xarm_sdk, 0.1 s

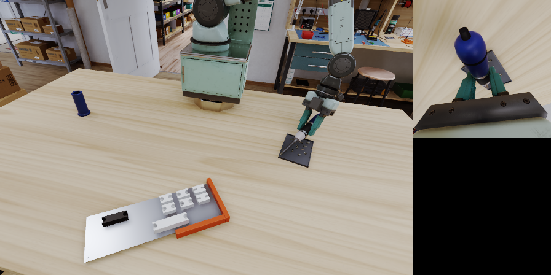R 208 372 814, 26 -20 -95, 61 79 0, 32. Camera 897 161 1247, -77 -16 -61, -23 97 3
arm.set_servo_cartesian([207.9, 372.2, 813.7, 180.0, 19.1, 142.2])
arm.set_gripper_position(293)

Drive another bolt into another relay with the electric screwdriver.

arm.set_servo_cartesian([206.2, 363.4, 813.3, 179.9, 18.2, 145.4])
arm.set_gripper_position(4)
